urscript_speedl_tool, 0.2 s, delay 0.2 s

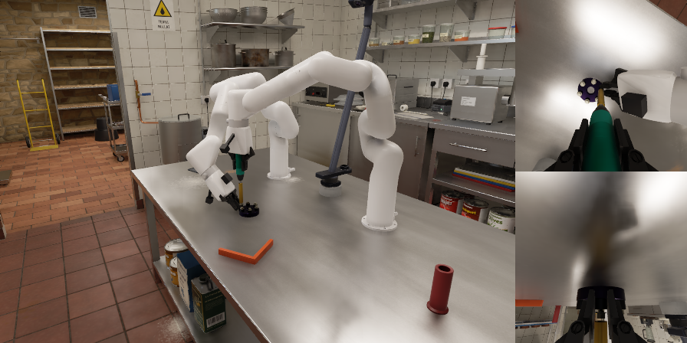R -99 549 1271, 63 73 -25, 36 0 93, 16. L -75 378 1261, 0 100 1, -85 -1 53, 33. Camera 584, -1 31 95, 100 2 0

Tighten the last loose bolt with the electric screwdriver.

speedl(in_tool([0.000, 0.000, 0.000, 0.00, 0.00, 0.00]), a=5) # right
rq_move(255) # right
speedl(in_tool([0.000, 0.000, 0.010, 0.00, 0.00, 0.00]), a=5) # left
rq_move(255) # left
